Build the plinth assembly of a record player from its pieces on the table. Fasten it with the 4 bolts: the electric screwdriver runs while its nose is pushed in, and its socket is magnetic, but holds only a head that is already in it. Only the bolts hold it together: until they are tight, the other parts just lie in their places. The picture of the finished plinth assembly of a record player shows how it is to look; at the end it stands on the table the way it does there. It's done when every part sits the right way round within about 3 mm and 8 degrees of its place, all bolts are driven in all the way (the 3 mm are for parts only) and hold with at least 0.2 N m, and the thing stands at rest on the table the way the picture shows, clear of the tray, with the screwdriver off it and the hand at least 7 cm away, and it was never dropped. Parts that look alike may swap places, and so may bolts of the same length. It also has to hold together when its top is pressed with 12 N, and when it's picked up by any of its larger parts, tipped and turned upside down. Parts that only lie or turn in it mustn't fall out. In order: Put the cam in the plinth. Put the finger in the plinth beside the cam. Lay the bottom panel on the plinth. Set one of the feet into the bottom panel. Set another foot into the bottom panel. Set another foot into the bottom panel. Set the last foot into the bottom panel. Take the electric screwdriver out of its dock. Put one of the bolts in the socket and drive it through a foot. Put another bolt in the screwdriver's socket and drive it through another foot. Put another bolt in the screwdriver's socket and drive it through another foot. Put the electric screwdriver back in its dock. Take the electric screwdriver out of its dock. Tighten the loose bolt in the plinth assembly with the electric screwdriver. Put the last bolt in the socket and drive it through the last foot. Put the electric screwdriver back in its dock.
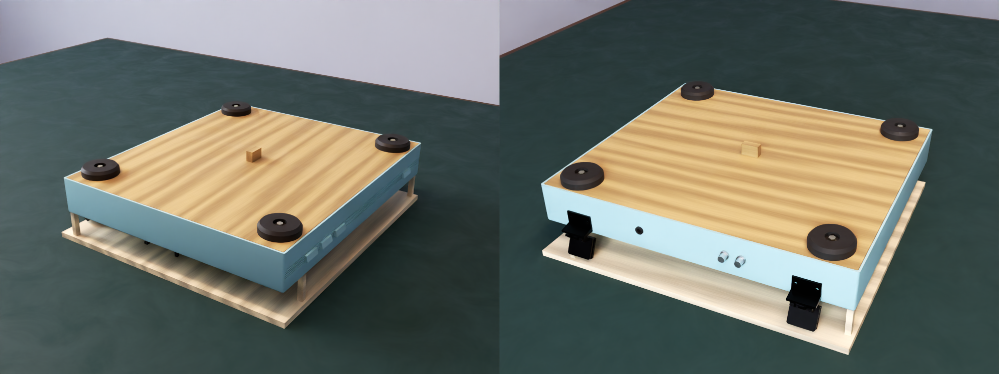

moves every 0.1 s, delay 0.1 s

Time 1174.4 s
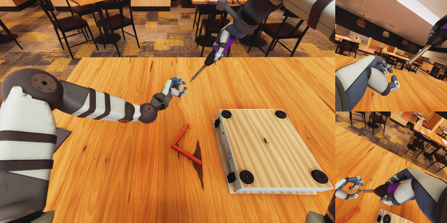C550 R540565360463592486515521597024t506511604i517548606m504547606r489540602e579522277 L522599359593523529523525406004t514472590i515448592m506463562r492466555e438550299 E500550

R471507472505486490500e501495494 L486519490500510517500
R470507471505486490500 L481518491500509517500
R470507472505486491500 L478516492500508517500
R470507472505486491500 L474513492499508517500
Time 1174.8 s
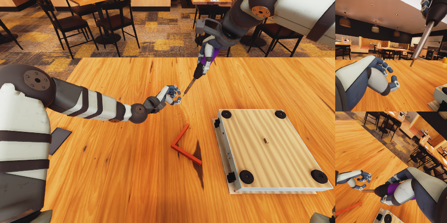C550 R529569349479597488497511599024t506511604i517548606m504547606r489540602e580519273 L516609355588545516503529404004t514472590i515448592m506463562r492466555e436546298 E500550

R470507472506486490500 L471510493499507517500
R471507471506487490500 L468507494499506518500
R472508470505487490500 L465503494499506518500
R472508471505486491500 L461498494499506518500
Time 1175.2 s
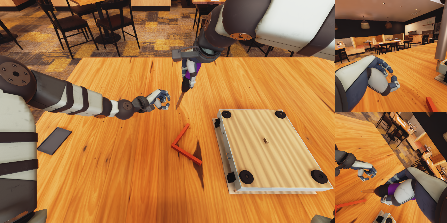C550 R517573337495600494478505597024t506511604i517548606m504547606r489540602e576515270 L504614352575566507486526404004t514472590i515448592m506463562r492466555e434538293 E500550

R471508472506486491500 L458494494499505519500
R471507473506487491500 L457490494499503518500
R473506474505488491500 L457486493499502518500
R479504478504490493500 L456482492499501517500
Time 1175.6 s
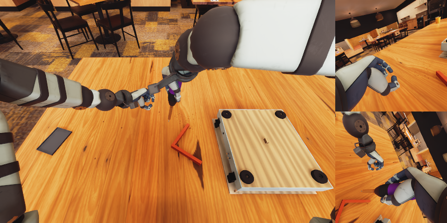C550 R505577326509600503460501591024t506511604i517548606m504547606r489540602e568511268 L486613350555583501473519406004t514472590i515448592m506463562r492466555e431528285 E500550

R486503484502493495500t503525496 L456477490499501516500
R493501491501496497500 L458475489499500515500
R497500496 L461473488499500514500
L464472487499499513500e509480471
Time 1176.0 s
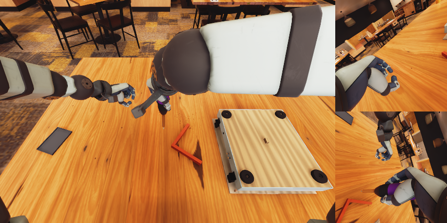C550 R499578320517598508450501587024t506511604i517548606m504547606r489540602e562509266 L466605347534594500469511406004t514472590i515448592m506463562r492466555e431517273 E500550

L465469485500498512500
L467467483500498512500
L468466481499497512500
L471468481499497511500e522486474
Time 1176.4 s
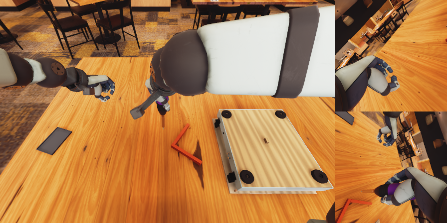C550 R498578320517598508450501586024t506511604i517548606m504547606r489540602e562509266 L450592341517599500469505405004t514472590i515448592m506463562r492466555e435508258 E500550

L474470481500497509500e545490485
L480474483500498507500e550495495
L488480487500499506500e536499499
L493488493500499503500
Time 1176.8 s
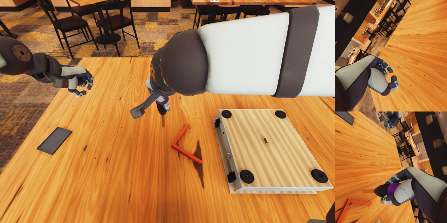C550 R498578320517598508450501586024t506511604i517548606m504547606r489540602e562510266 L438580333504600500473501404004t514472590i515448592m506463562r492466555e450503251 E500550

Le506501502
hold
hold
hold
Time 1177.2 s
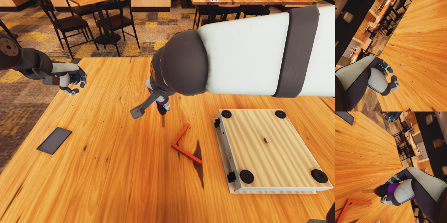C550 R498578320517598508450501586024t506511604i517548606m504547606r489540602e562510266 L436577332501600500474500403004t514472590i515448592m506463562r492466555e455503250 E500550

hold
L501499498
hold
hold
hold
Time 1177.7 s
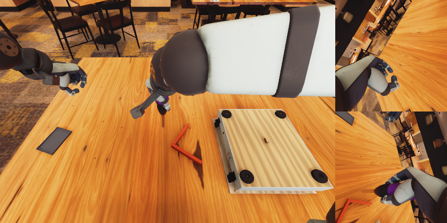C550 R498578320517598508450501586024t506511604i517548606m504547606r489540602e562509266 L436577332501600500474500403004t514472590i515448592m506463562r492466555e454503250 E500550

hold
hold
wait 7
R501498499
R501491499
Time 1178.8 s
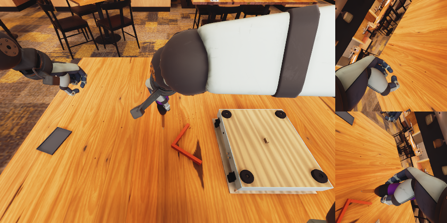C550 R498578320517598508450501586024t506511604i517548606m504547606r489540602e562509266 L436577332501600500474500403004t514472590i515448592m506463562r492466555e454503250 E500550

R502484499
R513481500500501501500e513499496
R528483503500503502500
R541489506499504503500
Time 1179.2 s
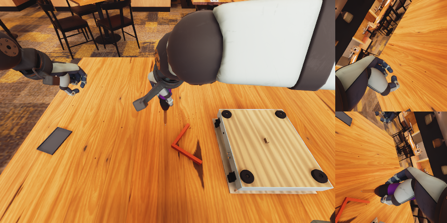C550 R502573320516598508451501587024t506511604i517548606m504547606r489540602e564509264 L436577332501600500474500403004t514472590i515448592m506463562r492466555e455503250 E500550

R548496507499505503500t504525495
R551500507499505503500
R551501507499505504500
R549502508499505504500
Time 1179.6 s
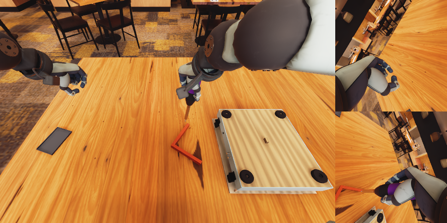C550 R521572324512599506457500590024t506511604i517548606m504547606r489540602e580511261 L436577332501600500474500403004t514472590i515448592m506463562r492466555e454503250 E500550

R548502508498506503500e536517495
R548502508498506503500e536521498
R549502508499505503500e537525498
R550502508499505503500
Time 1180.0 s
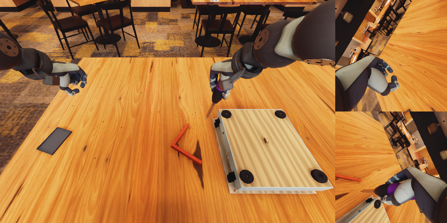C550 R542573328507600503464500593024t506511604i517548606m504547606r489540602e597519259 L436577332501600500474500403004t514472590i515448592m506463562r492466555e454504250 E500550

R549502508499505503500
R546500507499505503500
R543499505499505503500
R533499504499504502500
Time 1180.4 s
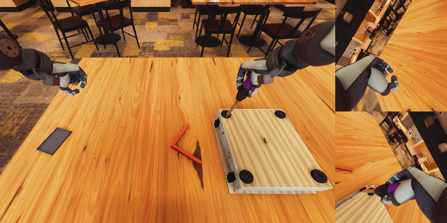C550 R562574331502600501471500596024t506511604i517548606m504547606r489540602e609528255 L436577332501600500474500403004t514472590i515448592m506463562r492466555e454503250 E500550

R521499503
R509498501500501500500
hold
hold
